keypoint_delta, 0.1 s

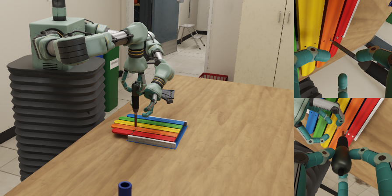R -37 438 1324, 0 99 16, -34 15 -93, 28, tips 0 -25 144, 18 10 143, -18 10 143. L -14 562 1384, -46 59 -67, 55 -40 -73, 50, tips 0 33 134, 28 -16 134, -28 -17 134. Base. Camera 1421, 1 34 94, 100 -2 0

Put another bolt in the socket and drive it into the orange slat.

R500501495494501487505497514t499515494i487493493m517487489 L500500500503498497498502503t500500500i500500500m500500500 B500500500
